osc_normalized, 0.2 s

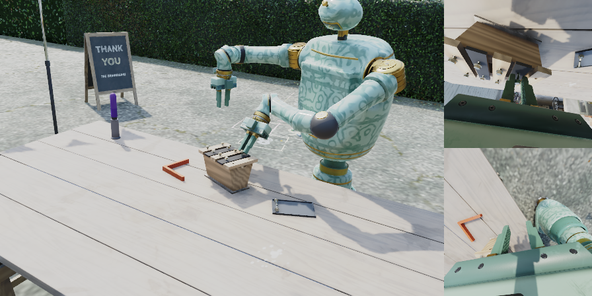R 418 -309 236, 0 0 -100, -99 -17 0, 34. L 489 -8 142, 62 17 -76, -26 97 0, 14. Base. Camera 1235 1123 692, -46 -80 -38, -87 48 4

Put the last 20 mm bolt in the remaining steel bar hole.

[0.000, 0.000, 0.000, 0.000, 0.000, 0.000, 0.39, -0.002, 0.005, -0.017, 0.000, 0.000, 0.000, 1.00, 0.000, 0.000, 0.000]
